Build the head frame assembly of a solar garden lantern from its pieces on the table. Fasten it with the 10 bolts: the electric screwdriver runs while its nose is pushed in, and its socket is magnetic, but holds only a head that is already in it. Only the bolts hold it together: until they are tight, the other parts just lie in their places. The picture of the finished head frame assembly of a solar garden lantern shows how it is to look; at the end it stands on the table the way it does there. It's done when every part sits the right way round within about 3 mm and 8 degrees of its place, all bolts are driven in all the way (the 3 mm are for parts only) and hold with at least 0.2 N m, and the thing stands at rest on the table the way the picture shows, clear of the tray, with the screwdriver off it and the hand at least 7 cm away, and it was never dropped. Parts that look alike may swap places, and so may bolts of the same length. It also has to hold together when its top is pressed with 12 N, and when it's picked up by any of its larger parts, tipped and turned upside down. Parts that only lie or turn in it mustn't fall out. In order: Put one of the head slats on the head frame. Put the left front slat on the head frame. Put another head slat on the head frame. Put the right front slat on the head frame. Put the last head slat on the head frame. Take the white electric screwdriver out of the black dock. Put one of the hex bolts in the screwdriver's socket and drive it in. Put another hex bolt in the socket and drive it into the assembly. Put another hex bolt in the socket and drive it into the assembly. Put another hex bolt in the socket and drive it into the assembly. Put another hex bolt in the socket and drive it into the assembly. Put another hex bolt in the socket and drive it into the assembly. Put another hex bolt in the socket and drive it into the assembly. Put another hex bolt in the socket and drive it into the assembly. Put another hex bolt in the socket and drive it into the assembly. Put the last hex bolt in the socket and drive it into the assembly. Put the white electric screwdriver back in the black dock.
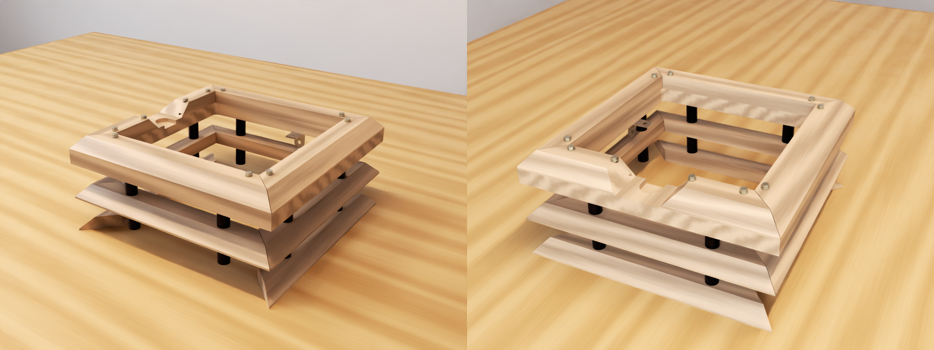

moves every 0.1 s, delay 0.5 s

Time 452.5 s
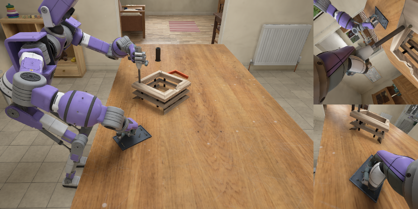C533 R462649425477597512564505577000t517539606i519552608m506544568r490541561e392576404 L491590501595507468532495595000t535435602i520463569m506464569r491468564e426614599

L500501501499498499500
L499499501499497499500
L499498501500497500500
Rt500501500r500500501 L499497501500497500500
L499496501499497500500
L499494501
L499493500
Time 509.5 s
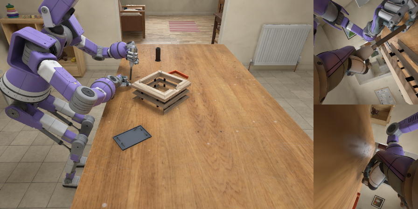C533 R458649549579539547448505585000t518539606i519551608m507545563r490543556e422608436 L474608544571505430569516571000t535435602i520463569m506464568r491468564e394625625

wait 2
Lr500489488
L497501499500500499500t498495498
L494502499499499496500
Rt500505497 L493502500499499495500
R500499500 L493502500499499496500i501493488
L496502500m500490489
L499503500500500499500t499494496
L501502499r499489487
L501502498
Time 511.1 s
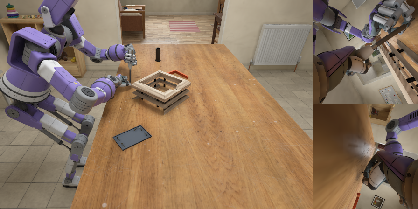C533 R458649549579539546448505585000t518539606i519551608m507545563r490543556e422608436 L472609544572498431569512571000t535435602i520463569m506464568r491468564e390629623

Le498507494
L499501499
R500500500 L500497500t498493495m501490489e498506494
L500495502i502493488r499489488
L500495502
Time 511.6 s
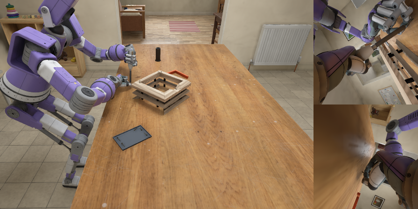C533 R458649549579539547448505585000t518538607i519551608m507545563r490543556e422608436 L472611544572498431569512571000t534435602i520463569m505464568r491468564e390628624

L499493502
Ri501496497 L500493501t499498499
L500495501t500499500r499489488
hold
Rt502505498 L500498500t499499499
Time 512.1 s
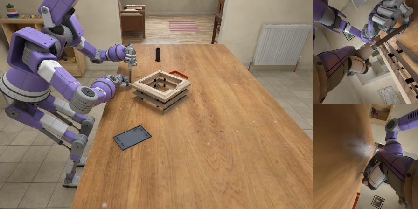C533 R459648549579539547448505585000t517539606i519551608m507545563r490543556e422608436 L472609544572498431569512571000t534435602i520463569m506464568r490468564e390630622

hold
hold
Lt499497499
hold
Lt499497498m499490490
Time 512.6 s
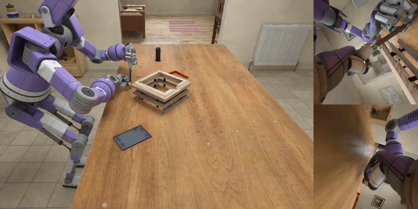C533 R458648549579539547448505585000t517539606i519551608m507545563r490543556e422608436 L472608544572497431569512571000t535437603i520463569m506464568r491468564e390630622

Lt499497498r500489487
Lt499498499
hold
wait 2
Li501492489m500490489
hold
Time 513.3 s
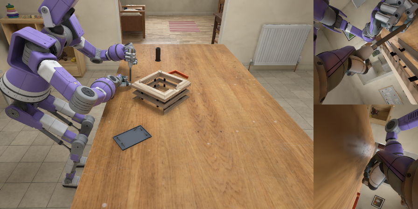C533 R458649549579539547448505585000t517539606i519551608m507545563r490543556e422608436 L472607544572497431569512571000t535436603i520463569m505464568r491468564e390630622

Lr499489488
Lt499497498
hold
hold
Lt498496498
Lr498489487
hold
Lt498496497
Lm501490489
Lt498495497
hold
hold
Lm500490489
Lt499495497r499489487
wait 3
Lt498494497
hold
Li501493488
Lr500489488
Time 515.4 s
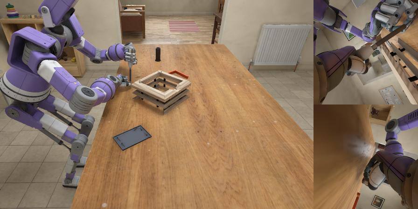C533 R458649549579539547448505585000t518539606i519551608m507545563r490543556e422608436 L472608544572497431569512571000t535435603i520463569m506464568r491468564e390630622

hold
Lt498494496
Lm499490489
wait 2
Lt498494495r499489487
R500501500
Rt500502499i500498499 L500499500
R499500499t500499500i500501500 L500498501m500490489
R498499498 L500497501
R497499498t500498500i500502500 L500497501
R497499498t500497500i500503500 L500497500
R497498498t500494500i499508500m500499504r500498504 L500496501t499494497
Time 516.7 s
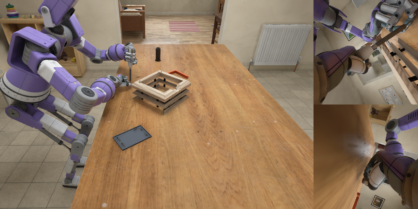C533 R458649549579539547448505585000t517539606i519551608m507545563r490543556e422608436 L472608544572497431569512571000t534435601i520463569m505464568r491468564e390630622

R495495497t500496500m500498507r500499505 L501494501r498489487
R492492496t500499500m500498507r500499505 L501491501
R492486492500501501500m500500506r500499505 L501489500
R493481488499503502500m500501504r500499505 L501486500m501490489
R497477482498505504500m500501503r500499504 L502484499501499501500t498494496
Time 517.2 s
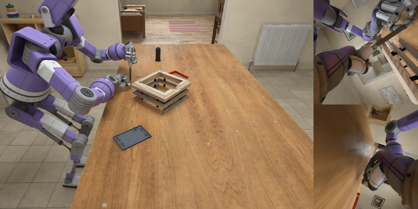C533 R457648548579539547448505585002t517534606i519558608m507544565r490542558e421608435 L472606545572498431569512571000t535435602i520463569m505464568r491468564e391629623

R502474477496508506500 L504483496501498501500
R510471472495510508500e503459484 L506482493501496500500r499489488e510491503
R515469469495512510500 L509481490501495500500i502493488
R518468468496513511500 L512480487502495500500
R517468468496513511500 L514480483502494500500m500490489
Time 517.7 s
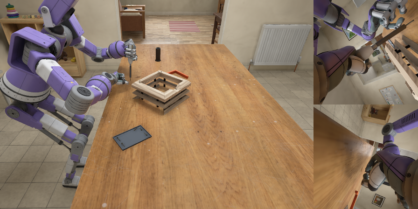C533 R454639541580543541452504588003t517534606i518561608m507543573r490541565e420602429 L473599545573498431568512572000t535435602i520463569m506464568r490468564e393627624

R515471467496513511500 L515479480502493500500t499498499e521484499
R513475465496514512500 L516478478502492500500t500499500
R511480463497515514500 L516479476502491501500
R510485460497515514500 L516482475502491501500t499499499
R511492458498516515500e480483486 L516483475502491500500r500489488
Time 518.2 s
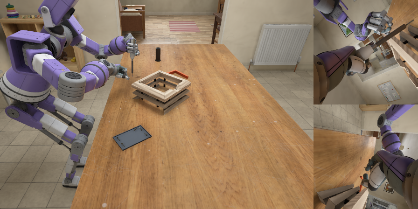C533 R460625526578559522470504595003t517534606i518561608m507544574r490540566e418580421 L478590539578499438562510578000t535435602i520463569m506464568r491468564e401622623

R512498456499517516500 L516485476502492500500i501493488e525482490
R515504456500517515500e484496490 L517487476502492500500m499490489
R517508457500516515500 L518492475503491501500e526498477
R519508457501516514500e490499494 L519490473502490500500t499498499
R516514458502516515500 L520501472502490502500e522511462
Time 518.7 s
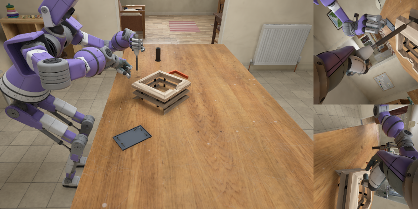C533 R466615502562579498498504600003t517534606i518561608m507544574r490540566e409566413 L488579525588500452548507587000t535437603i520463569m506464568r491468564e413611620

R517513459503516514500e494501496 L521497472502490501500
R516520458504516514500 L521503471503489502500r499489488e518510456
R518516458505516512500e497503498 L521497471502489500500
R516520456505516514500 L521503471503489502500m500490489
R518516457506516512500 L520499472503489501500
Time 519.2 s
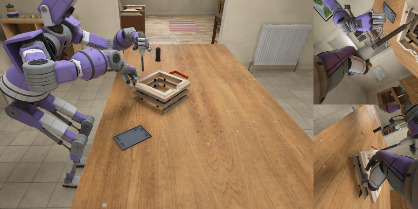C533 R474622478534593486527505596003t517534606i518561608m507544574r490540566e402567409 L498576512594502467533504594000t535437603i520463569m505464568r491468564e425609606

R517519458506515512500 L520502471502489501500
R517518458507515512500 L520502472502490501500
R517518458508516511500 L518503474502491502500r498489488
R516517458508516510500e512508507 L515504478502492501500e506491473
R515517457509515510500 L512505482502493501500i501492489e507489482
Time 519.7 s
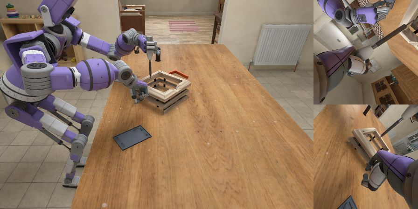C533 R481631458510599489550505586003t517534606i518561608m507544574r490540566e401570408 L508576498599504484516500599000t535437603i520463569m505464568r491468564e432611583

R514515459509514509500 L510506487501495501500e505490488
R512515465507513507500 L507505490501497501500
R509512473505510505500 L504505494501498501500t499497499m501490490e502494496
R506508482503506503500 L502504497500499501500e502495501
R503504490502503501500 L501503500t499496498
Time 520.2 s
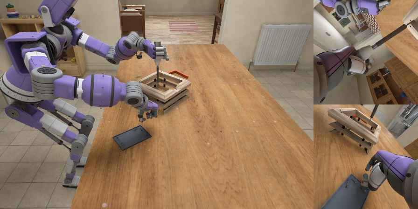C533 R488640435488599506572505570003t517534606i518561608m507544574r490540566e407576411 L517578486600505499501496600000t535437603i520463569m505464568r490468564e435607565

hold
Lt498496497r499489488
R500500500
Lt498496497
Lt499498499
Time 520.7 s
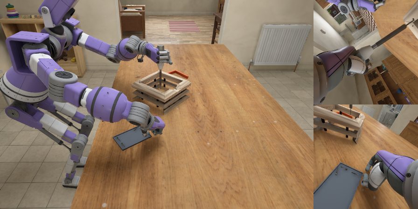C533 R492645423481597518581505559003t517534606i518561608m507544574r490540566e415582417 L519580483600505503497496600000t535437603i520463569m506464568r490468564e436604563

hold
Lt500499500m500490489
hold
hold
Lt499497499
Lt499497498
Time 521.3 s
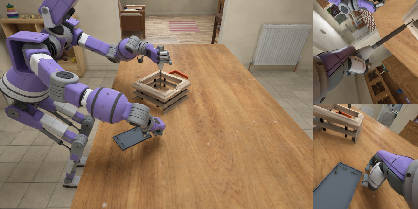C533 R492646423481597518581505558003t517534606i518561608m507544574r490540566e415582418 L519580483600505503498496600000t535436603i520463569m506464568r491468564e436604563

Lt498497498
Lt498496497
hold
Lt499497498
Lt499498499
hold
hold
Lr500489488
Lm499490489
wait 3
Lr499489488
L501500500
L504500499m500490489e503493502
L507501497e504489502
